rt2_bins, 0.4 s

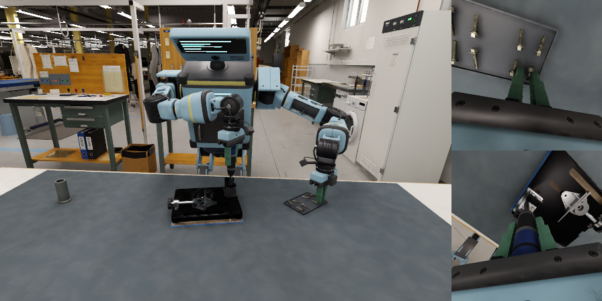R 481 88 928, 0 0 -100, 86 -50 0, 31. L 470 438 775, 1 0 -100, -67 74 0, 12. Base. Camera 1337 122 1271, -94 -6 -33, -7 100 1

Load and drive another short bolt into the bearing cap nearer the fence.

0 128 128 128 128 128 128 255 128 128 127 128 128 128 255 128 128 128
